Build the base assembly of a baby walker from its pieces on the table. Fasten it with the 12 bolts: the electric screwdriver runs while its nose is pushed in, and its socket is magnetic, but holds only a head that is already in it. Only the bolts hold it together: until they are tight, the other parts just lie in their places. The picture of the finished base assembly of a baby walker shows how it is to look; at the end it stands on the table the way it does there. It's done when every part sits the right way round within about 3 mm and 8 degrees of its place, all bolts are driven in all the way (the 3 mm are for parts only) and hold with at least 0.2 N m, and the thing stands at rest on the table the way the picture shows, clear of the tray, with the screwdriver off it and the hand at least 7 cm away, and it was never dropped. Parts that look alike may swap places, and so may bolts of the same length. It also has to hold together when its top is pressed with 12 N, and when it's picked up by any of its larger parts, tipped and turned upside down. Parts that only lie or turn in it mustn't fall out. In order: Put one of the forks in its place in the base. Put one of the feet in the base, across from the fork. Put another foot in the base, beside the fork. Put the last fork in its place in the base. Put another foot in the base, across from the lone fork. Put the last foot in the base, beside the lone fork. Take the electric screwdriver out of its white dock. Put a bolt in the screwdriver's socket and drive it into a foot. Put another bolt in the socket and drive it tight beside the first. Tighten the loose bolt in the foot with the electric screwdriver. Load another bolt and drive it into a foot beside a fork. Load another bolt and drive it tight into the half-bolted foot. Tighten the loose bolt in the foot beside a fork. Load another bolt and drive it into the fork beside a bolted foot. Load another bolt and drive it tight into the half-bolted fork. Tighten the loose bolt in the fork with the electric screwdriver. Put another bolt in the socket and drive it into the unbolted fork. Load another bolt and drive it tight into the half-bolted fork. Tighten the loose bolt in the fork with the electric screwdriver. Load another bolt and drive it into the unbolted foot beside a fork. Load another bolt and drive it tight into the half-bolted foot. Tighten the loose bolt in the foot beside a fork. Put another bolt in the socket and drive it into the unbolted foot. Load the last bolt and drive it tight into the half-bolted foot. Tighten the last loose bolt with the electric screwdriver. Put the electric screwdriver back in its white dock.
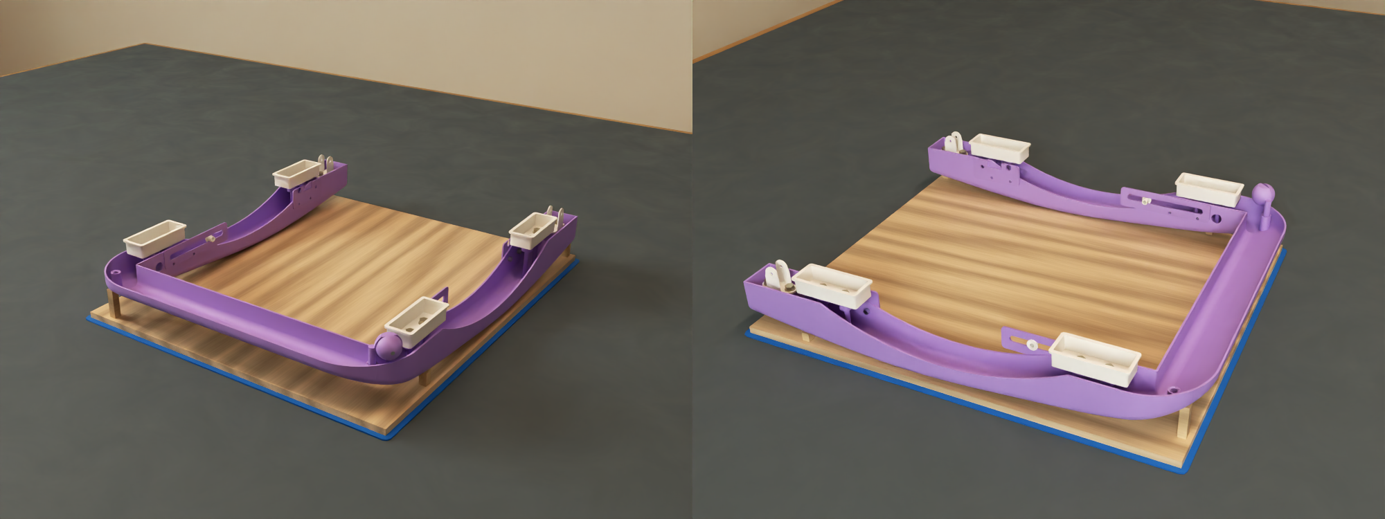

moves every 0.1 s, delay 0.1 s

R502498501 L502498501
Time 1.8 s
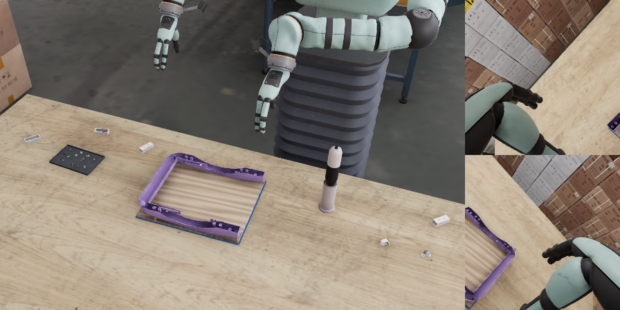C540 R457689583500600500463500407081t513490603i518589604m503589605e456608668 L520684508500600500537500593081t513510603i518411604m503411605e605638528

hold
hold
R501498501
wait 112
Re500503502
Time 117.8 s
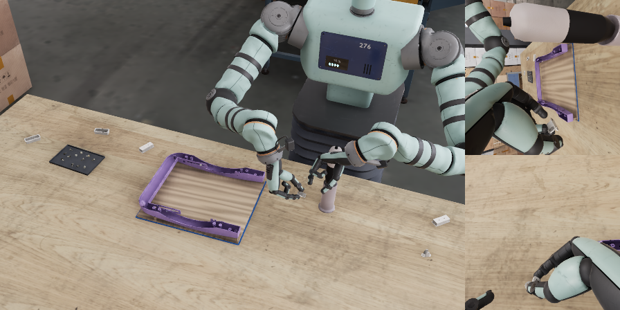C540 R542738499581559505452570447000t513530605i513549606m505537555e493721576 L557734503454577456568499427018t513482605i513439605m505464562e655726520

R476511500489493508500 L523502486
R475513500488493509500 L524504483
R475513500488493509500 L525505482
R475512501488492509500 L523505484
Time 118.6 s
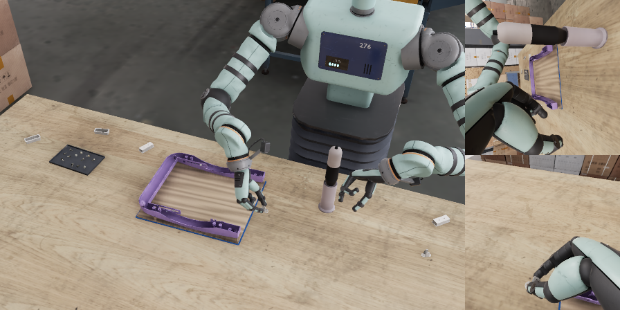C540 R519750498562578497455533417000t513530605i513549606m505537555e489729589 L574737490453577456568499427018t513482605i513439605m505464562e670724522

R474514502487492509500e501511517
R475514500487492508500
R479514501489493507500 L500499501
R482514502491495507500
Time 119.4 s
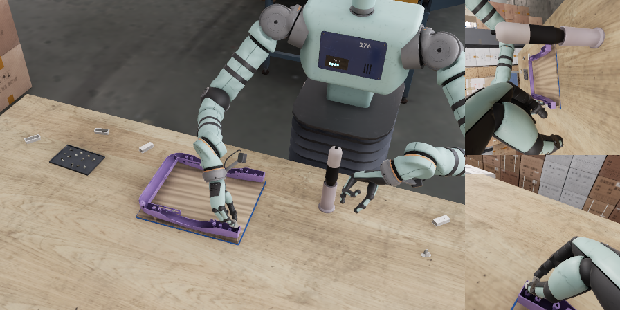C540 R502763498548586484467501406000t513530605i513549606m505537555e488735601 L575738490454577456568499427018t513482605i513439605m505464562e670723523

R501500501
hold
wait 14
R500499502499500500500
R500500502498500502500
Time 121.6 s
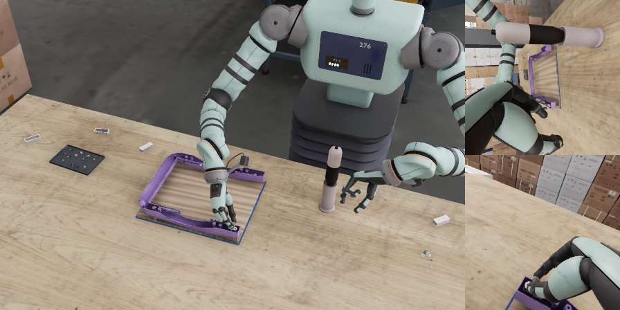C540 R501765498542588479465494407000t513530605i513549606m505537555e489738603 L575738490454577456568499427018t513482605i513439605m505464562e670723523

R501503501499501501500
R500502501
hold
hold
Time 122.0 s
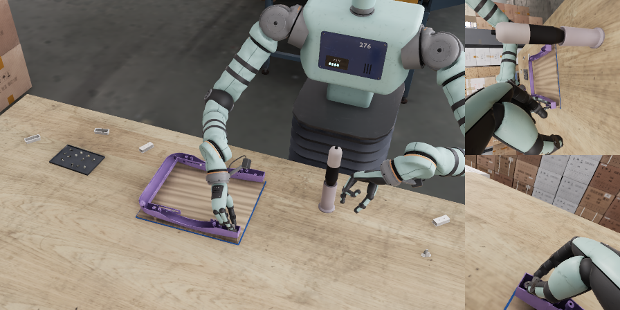C540 R501767499540589477464492407000t513530605i513549606m505537555e491739604 L575738490454577456568499427018t513482605i513439605m505464562e670723523

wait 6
Ri501492498
hold
Ri501492497
hold
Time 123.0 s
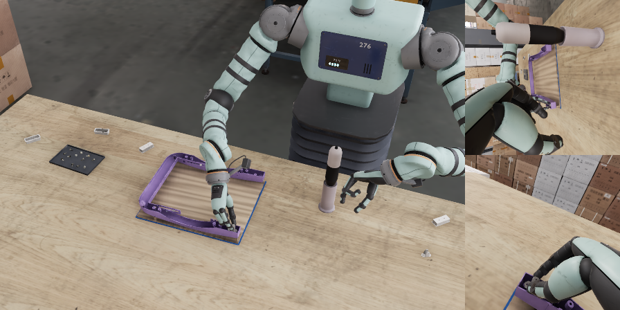C540 R501767499540589477464492407000t513530605i513549606m505537555e491739604 L575738490454577456568499427018t513482605i513439605m505464562e670723523

hold
Rt500507498
Ri501493498
hold
hold
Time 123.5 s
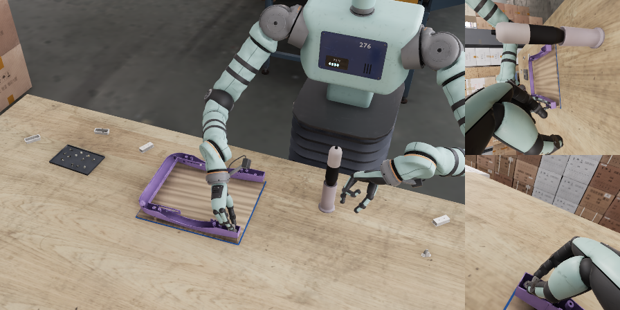C540 R501767499540589477464492407000t513530605i513549606m505537555e491739604 L575738490454577456568499427018t513482605i513439605m505464562e670723523

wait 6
Rt500506498
Rt500503499i500497499
Rt500499500i500501500
hold
Rt500498500i500501500
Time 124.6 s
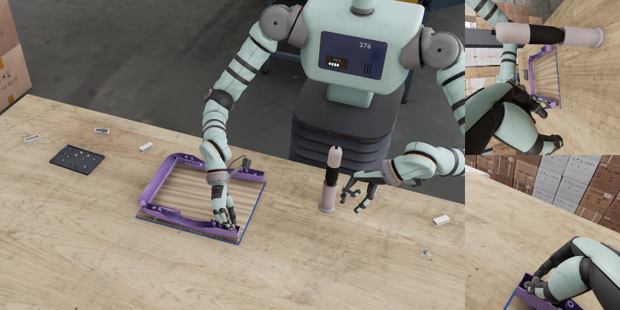C540 R501767499540589477464492407001t513530605i513550606m505537555e491739604 L575738490454577456568499427018t513482605i513439605m505464562e670723523

Rt500497500i500502500
R501499501t500495500i500503500
Rt500492500i500506499m500500502
Rt500491500i500504499
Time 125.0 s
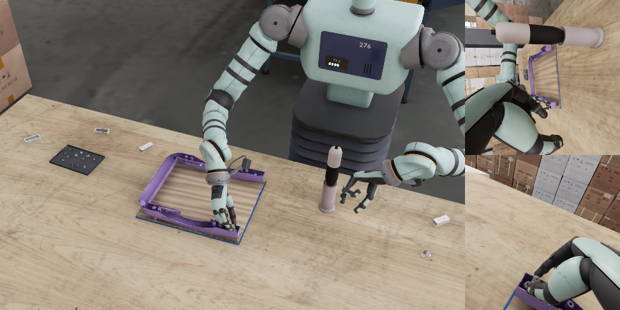C540 R501767499540589477464492407003t513529604i513552606m505537555e491739604 L575738490454577456568499427018t513482605i513439605m505464562e670723523

Rt500490501m500498504
Rt500497500
R500497500t500501500m500499503
R500495500t500501500i500501500
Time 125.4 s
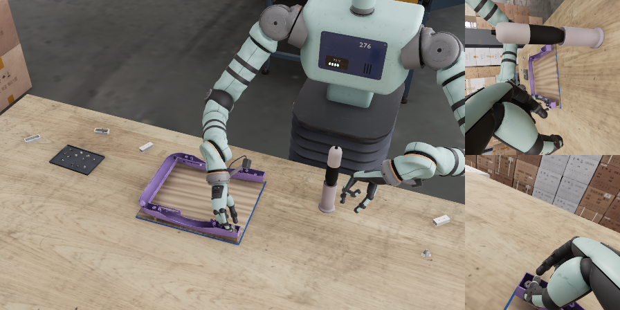C540 R501767499540589477464492407013t513520605i513556605m505535559e491739604 L575738490454577456568499427018t513482605i513439605m505464562e670723523

R500492501t500497500i500504500
R500489502m500501501
R498487505500499501500m500501501
R494485509500499502500m500501502
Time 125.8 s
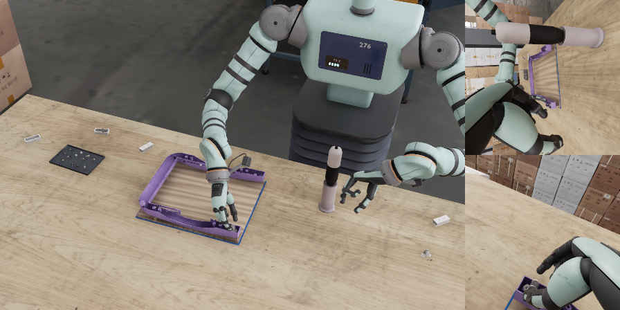C540 R501765499540589477463492407016t513519604i513559605m505535561e490739604 L575738490454577456568499427018t513482605i513439605m505464562e670723523

R486487516501499503500
R477489523502499504500
R472492530502498505500
R469493535502498506500
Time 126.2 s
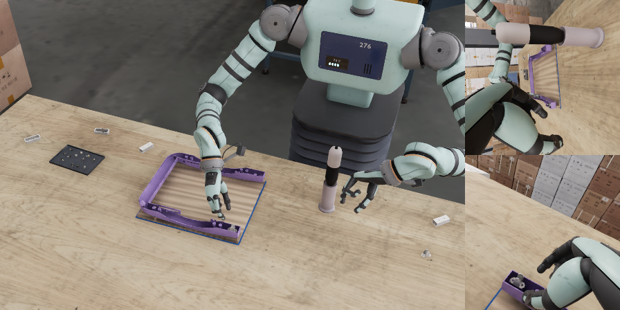C540 R495760505536591478465492407018t513518604i513560605m505536562e485736610 L575738490454577456568499427018t513482605i513439605m505464562e670723523

R467494538502498506500
R466495538502498506500
R466496536503498506500e488487530
R467498535503498507500
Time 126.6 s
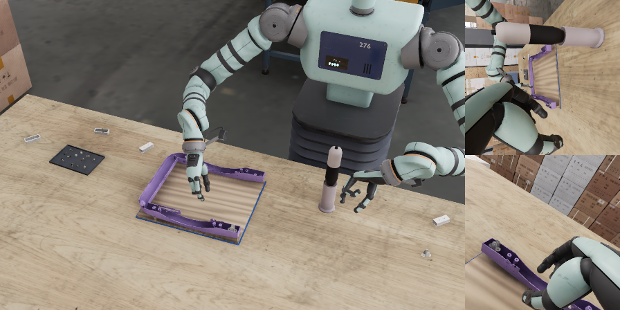C540 R480758521528594482469491405018t513518604i513560605m505536562e477730624 L575738490454577456568499427018t513482605i513439605m505464562e670723523

R467498535503498507500
R466498536503498507500
R466498537503497507500
R466497537502498507500e497487526
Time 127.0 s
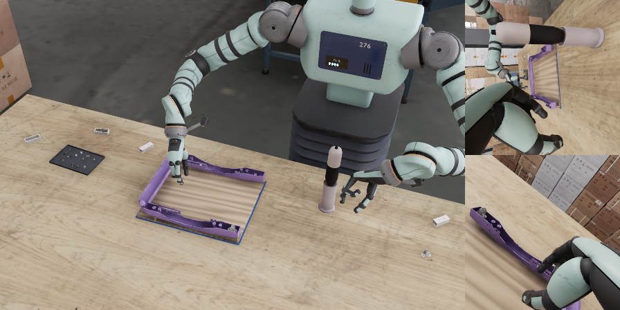C540 R464757537518597486473492404018t513518604i513560605m505536562e473723638 L575738490454577456568499427018t513482605i513439605m505464562e670723523

R467498536502498506500
R467500536503498506500
R466500536503498507500
R466499536503498507500
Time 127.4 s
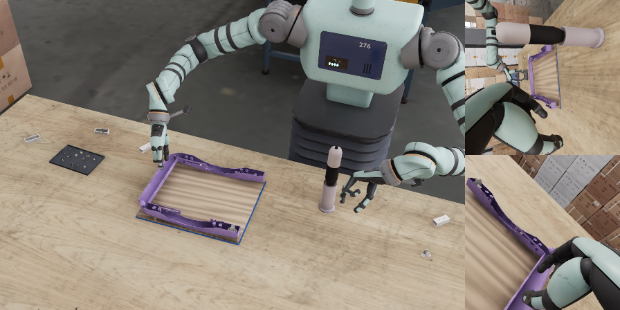C540 R449757553509599490477493403018t513518604i513560605m505536562e472717650 L575738490454577456568499427018t513482605i513439605m505464562e670723523

R467500536503498507500e503494516
R468500537503498507500
R467500537502498507500
R465499537502499507500
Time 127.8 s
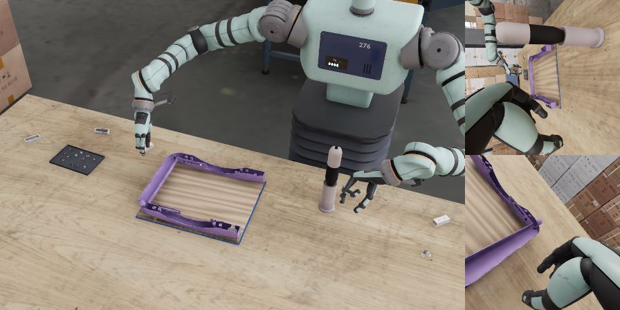C540 R433758569499600494481494402018t513518604i513560605m505536562e473714658 L575738490454577456568499427018t513482605i513439605m505464562e670724523

R466500537503499507500
R467501538503498507500
R466502538503498507500
R466503538503498508500
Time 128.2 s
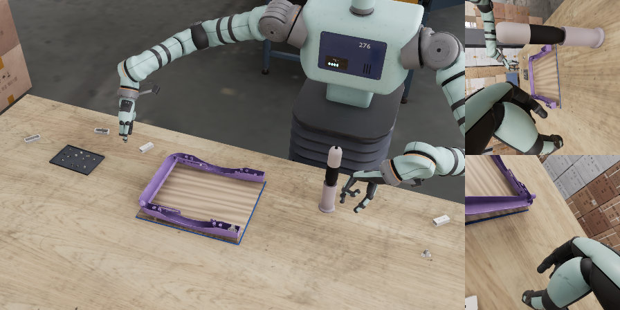C540 R417759586489599497484495401018t513518604i513560605m505536562e475712662 L575738490454577456568499427018t513482605i513439605m505464562e670724523

R467504537503498508500
R467504536503499507500
R468504535503499507500
R469505534503498507500
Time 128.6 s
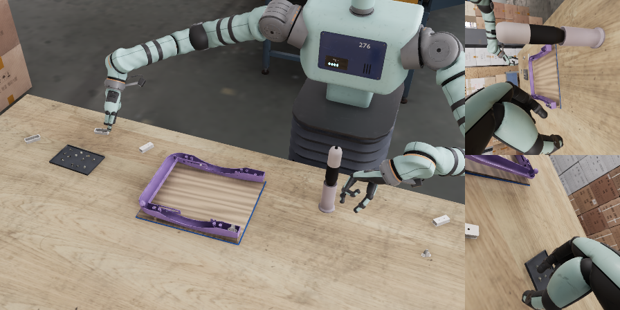C540 R402761603479598500488497401018t513518604i513560605m505536562e474713661 L575738490454577456568499427018t513482605i513439605m505464562e670724523

R474506529503499506500
R480505522502499505500
R488504515
R495503507501500502500
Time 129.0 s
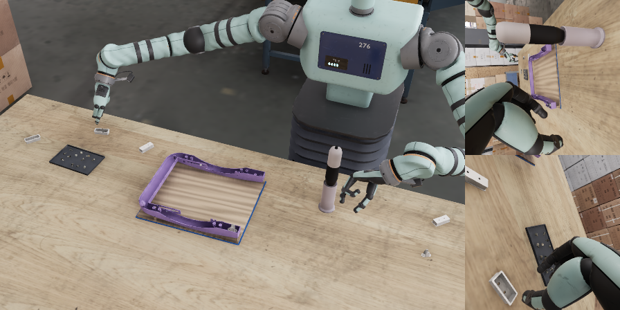C540 R389764616471596502491499400018t513518604i513560605m505536562e471713655 L575738490454577456568499427018t513482605i513439605m505464562e670724523

R499501502
R501499501
hold
hold
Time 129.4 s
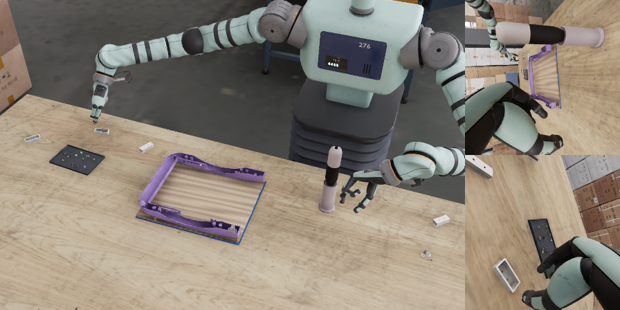C540 R388765618470595502491500400018t513518604i513560605m505536562e471713653 L575738490454577456568499427018t513482605i513439605m505464562e670724523

hold
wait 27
R502499500
R503500500
R504503499500501501500
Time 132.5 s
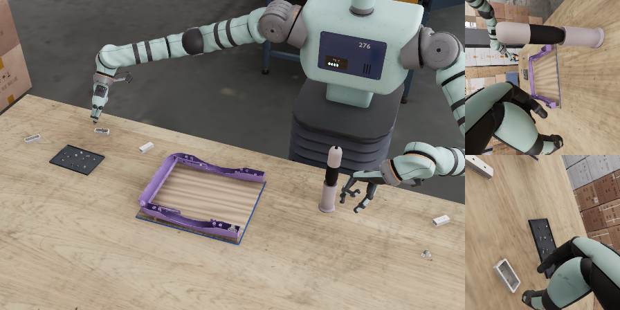C540 R388766617470595503491500400018t513518604i513560605m505536562e471713653 L575738490454577456568499427018t513482605i513439605m505464562e670724523

R505507498500502501500
R505510498500502500500
R505513499500502500500
R505513499500502500500
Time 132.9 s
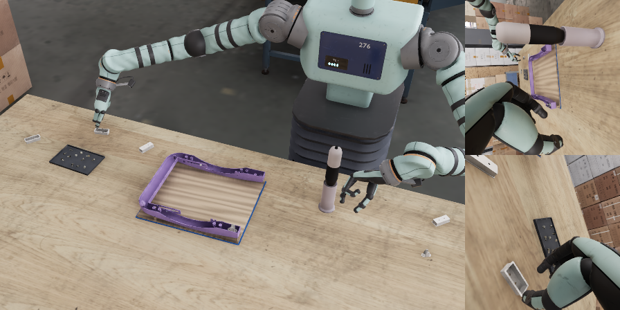C540 R390770617469595504488500401018t513518604i513560605m505536562e473715654 L575738490454577456568499427018t513482605i513439605m505464562e670724523

R504512500
R503510500
R501506500
R501504501
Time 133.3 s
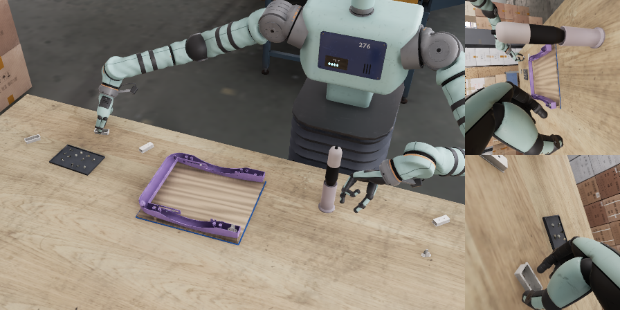C540 R391776616470595504487500401018t513518604i513560605m505536562e474718653 L575738490454577456568499427018t513482605i513439605m505464562e670724523

R501502501
R501500501
hold
hold
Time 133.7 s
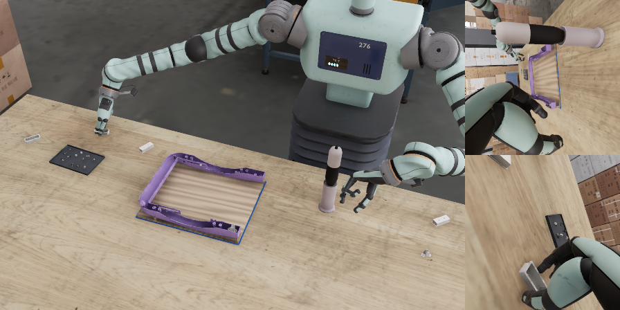C540 R390777617470595504487500401018t513518604i513560605m505536562e473719652 L575738490454577456568499427018t513482605i513439605m505464562e670724523

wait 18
Rt500505500i500497500
Ri500496500
Rt500505500
Rt500504500i500496500
Rt500504500
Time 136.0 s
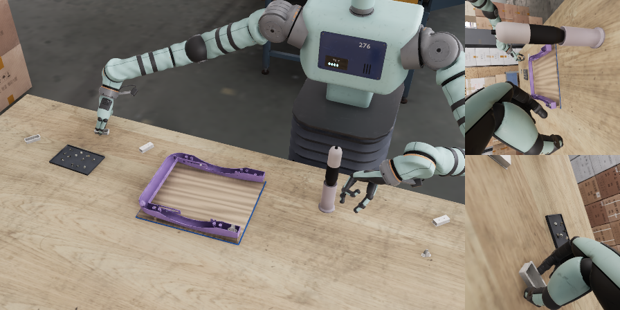C540 R390777617470595504487500401011t513523604i513557605m505536562e473719652 L575738490454577456568499427018t513482605i513439605m505464562e670724523

Rt500504500i500496500
Rt500501500i500499500
Rt500504499i500495499m500500498
Rt500505498m500500497
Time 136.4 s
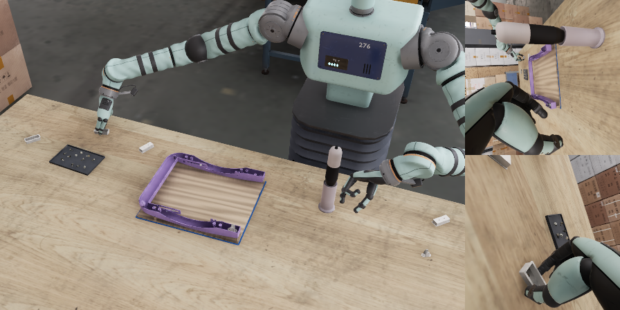C540 R390777617470595504487500401008t513525605i513555605m505536562e473719652 L575738490454577456568499427018t513482605i513439605m505464562e670724523

Rt500506498i500493498
Rm500500497
Rm500500497
R501496500i501495499
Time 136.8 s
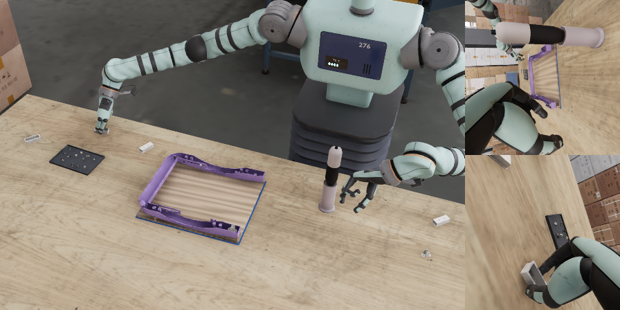C540 R390777617470595504487500401006t513526604i513553605m505536559e473719652 L575738490454577456568499427018t513482605i513439605m505464562e670724523

R501493500m500500498
R502490499m500500498
R503487497m500501498
R506484492500501500500
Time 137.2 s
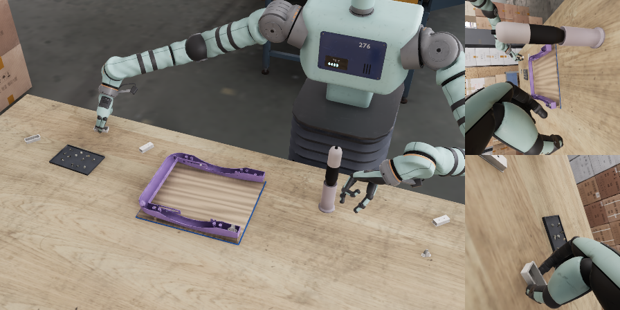C540 R391775616470595504487500401006t513526604i513553605m505536556e474718653 L575738490454577456568499427018t513482605i513439605m505464562e670724523

R510481485
R515480478499501500500
R519478470499502500500
R522478465500502500500
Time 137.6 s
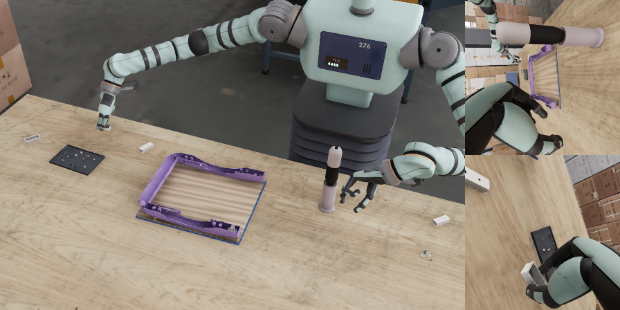C540 R395767608470595505484500401006t513526604i513553605m505537555e475717658 L575738490454577456568499427018t513482605i513439605m505464562e670724523

R524480461500502500500
R525481459499502500500
R526483458499502500500
R527486457499502499500
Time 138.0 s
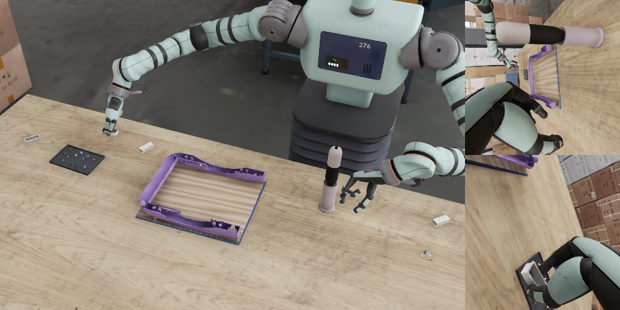C540 R405759590469595506481500402006t513526604i513553605m505537555e474713661 L575738490454577456568499427018t513482605i513439605m505464562e670724523

R527491456499502499500e494503483
R526493456499502500500
R526493457499502500500
R526493458500503500500
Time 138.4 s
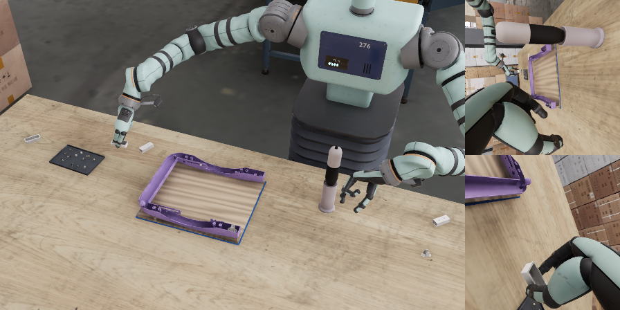C540 R417756571470595507477500403006t513526604i513553605m505537555e471713654 L575738490454577456568499427018t513482605i513439605m505464562e670723523

R527493457500503500500
R527493456499502500500
R526494457499502500500e500514464
R525495458499502500500
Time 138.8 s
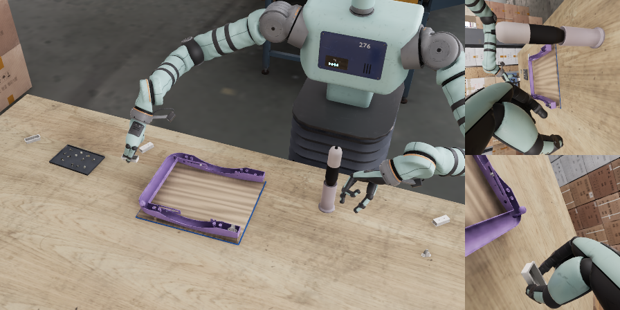C540 R428754551470595508473500404006t513526604i513553605m505537555e469716642 L575738490454577456568499427018t513482605i513439605m505464562e670723523

R526499458500502500500
R526504459500502500500
R526508460499502500500
R525510462499502500500
